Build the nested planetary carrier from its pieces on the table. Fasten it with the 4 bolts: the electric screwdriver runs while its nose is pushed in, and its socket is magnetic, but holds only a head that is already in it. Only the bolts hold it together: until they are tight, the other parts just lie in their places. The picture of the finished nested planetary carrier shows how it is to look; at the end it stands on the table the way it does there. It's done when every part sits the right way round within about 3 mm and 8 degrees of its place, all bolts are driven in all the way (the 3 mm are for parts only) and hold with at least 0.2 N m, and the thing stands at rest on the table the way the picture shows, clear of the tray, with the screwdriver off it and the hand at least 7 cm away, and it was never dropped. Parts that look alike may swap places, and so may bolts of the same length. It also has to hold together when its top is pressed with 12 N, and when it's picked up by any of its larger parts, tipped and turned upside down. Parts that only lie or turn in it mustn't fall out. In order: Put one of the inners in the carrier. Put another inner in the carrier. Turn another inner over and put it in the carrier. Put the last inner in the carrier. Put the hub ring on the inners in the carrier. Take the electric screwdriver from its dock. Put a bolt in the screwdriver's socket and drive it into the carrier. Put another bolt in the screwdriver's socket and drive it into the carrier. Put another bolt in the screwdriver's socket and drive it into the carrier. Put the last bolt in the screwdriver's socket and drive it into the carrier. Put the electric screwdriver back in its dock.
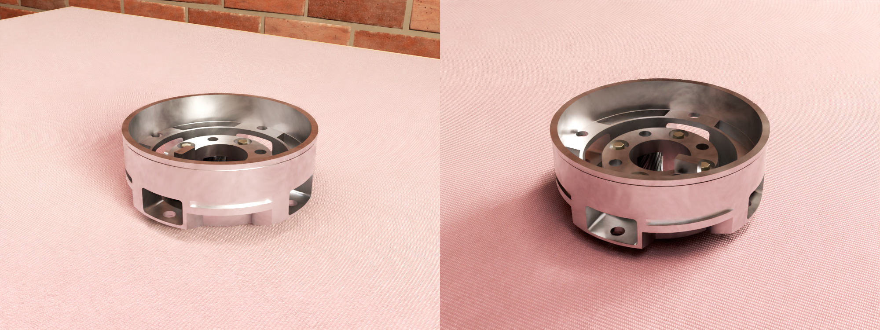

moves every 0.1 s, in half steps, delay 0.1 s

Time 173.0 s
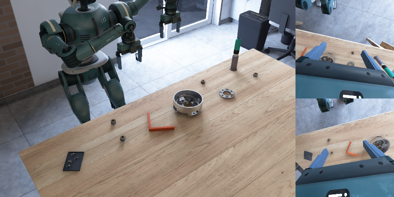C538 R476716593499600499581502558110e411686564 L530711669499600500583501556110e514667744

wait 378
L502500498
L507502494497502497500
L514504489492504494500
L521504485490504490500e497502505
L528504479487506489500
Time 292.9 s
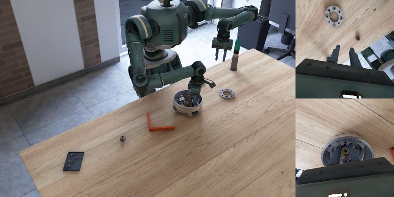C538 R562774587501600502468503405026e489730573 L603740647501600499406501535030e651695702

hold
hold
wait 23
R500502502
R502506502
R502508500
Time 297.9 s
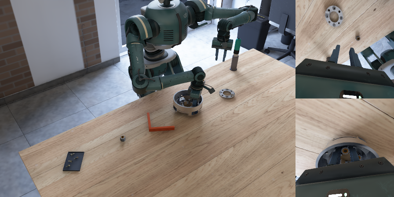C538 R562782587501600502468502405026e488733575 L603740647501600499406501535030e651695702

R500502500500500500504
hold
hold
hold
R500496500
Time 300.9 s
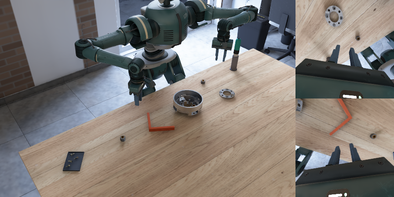C538 R484753560501600502468502405030e419692596 L603740647501600499406501535030e651695702

hold
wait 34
B500499500
B499496501
B498491502
B497486503
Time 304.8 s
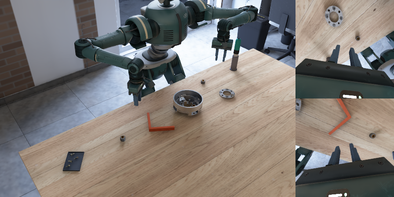C538 R483753560501600502468502405030e417692595 L603740647500600499406501534030e650695701

B496481503
B495477504
B494472505
B493469506
B493466506
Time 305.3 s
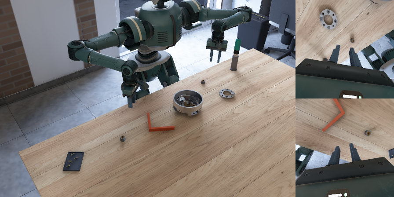C538 R474753554501600502470502405030e407692588 L592740643500600499406501533030e637695698

B493465506
B492463506
B492462507
B492461507
B492462507
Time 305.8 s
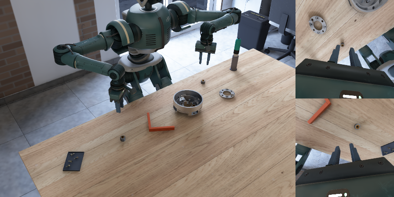C538 R459753545501600502472502404030e391692577 L575740637501600499405501531030e619695693

B492464507
B493466506
B494469506
B494472505
B495475505
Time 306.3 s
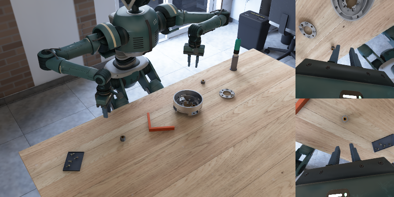C538 R446753536501600502474502403030e377692567 L559740630501600499404501529030e602695687

B495479504
B496484503
B498489502
hold
hold
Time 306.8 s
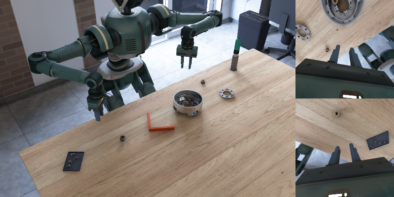C538 R439753532501600502475502403030e371692563 L551740627501600499404501527030e595695685

hold
hold
hold
hold
hold
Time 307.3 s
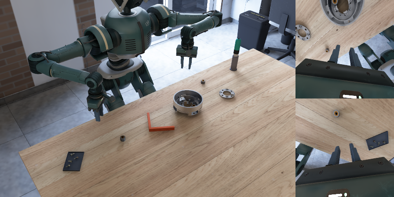C538 R439753532500600502475502403030e371692563 L552740627501600499404501527030e595695685

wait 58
R502502500500498500520 L500500498498500502510
R510506500500496500500 L499500494495502505500
R524514497500490500500 L496502491488502511500
R540524495500482500500 L492504483482504520500
R554534494500474500500 L488504476474506530500
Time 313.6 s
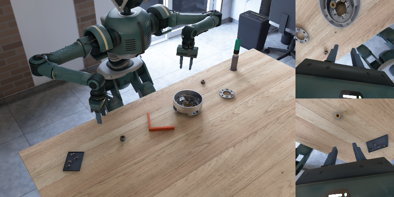C538 R444755531500600502483502402050e375696559 L551741625492599491405495529040e595697690

R568546491500468500500 L486502466466510539500
R574556491500462500500 L483502463459510544500
R570562492498462500500 L481500461455510545500
R556560493498466498500 L481498461453510546500
R540556495498472498500 L483494461453508546500
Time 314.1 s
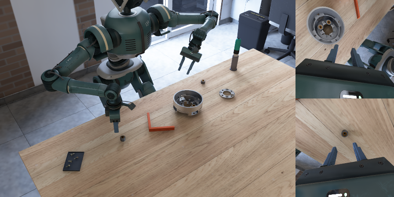C538 R461770529500600502514502401050e389711549 L547742616455580460414473544040e592704707

R526546496500478500500 L485494460451508546500
R514532499500484500500 L485492462451506544500
R508520498 L488492464451504544500
R502508500500496498500 L488492466450504542500
R500502500 L493494469454504539500
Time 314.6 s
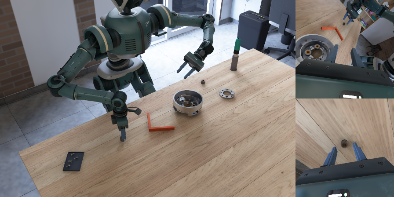C538 R465778529500600502527502404050e393715548 L543742605429533438430465562040e589715712

R500500500500500500500 L494494475460502534500
R500500500 L494494481467500526500e485552487
L495494487477500517500
L496496491486500511500
hold
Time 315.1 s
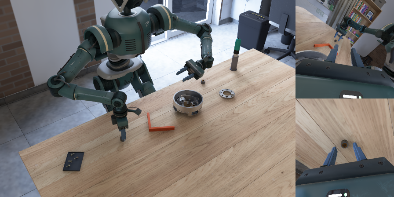C538 R465778529500600502527502404050e393715548 L541741600425500434438468571040e585727709

hold
hold
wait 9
R500500500500500500488
R500504500
R498510500
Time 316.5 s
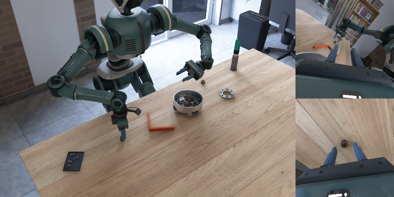C538 R465778529500600502527502404043e393715548 L541741600425499434438469572040e585728709

R498520500
R498526498
R500524500
R500518500
R500510500
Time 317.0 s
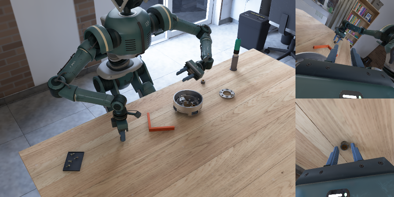C538 R465783529500600502527502404038e393717548 L541741600425499434438469572040e585728709

hold
hold
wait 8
R500500500500500500480
hold
hold
